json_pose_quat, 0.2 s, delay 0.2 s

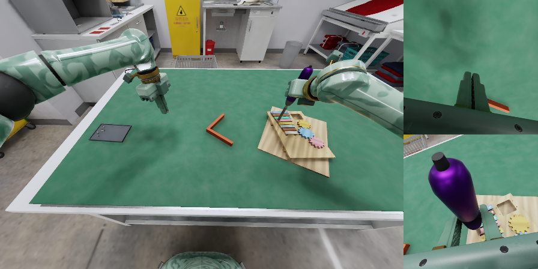R 653 -343 171, 76 -17 -62, -22 -98 0, 31. L 626 146 117, -7 -16 -99, 91 -41 1, 2. Base. Head 0 50. Camera 214 0 455, 65 0 -76, 0 -100 0
{"right": {"position": [0.653, -0.343, 0.171], "rotation": [0.049, 0.896, -0.100, 0.431], "gripper": 0.031}, "left": {"position": [0.626, 0.146, 0.117], "rotation": [0.048, 0.838, 0.540, -0.070], "gripper": 0.002}, "base": [0.000, 0.000, 0.000], "head": [0.001, 0.867]}

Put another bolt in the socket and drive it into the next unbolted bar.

{"right": {"position": [0.654, -0.343, 0.193], "rotation": [0.045, 0.898, -0.091, 0.428], "gripper": 0.000}, "left": {"position": [0.627, 0.146, 0.117], "gripper": 0.000}}
